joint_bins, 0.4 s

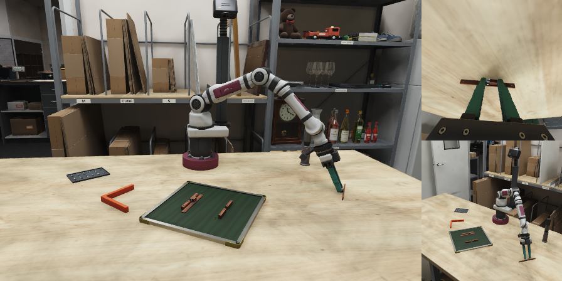R joints -55 60 76 -5 20 -6, 347 491 778, 26 37 -89, -82 57 0, 27. Camera 1264 -126 1212, -96 13 -25, 13 99 2

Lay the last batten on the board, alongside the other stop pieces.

128 125 126 122 138 125 59
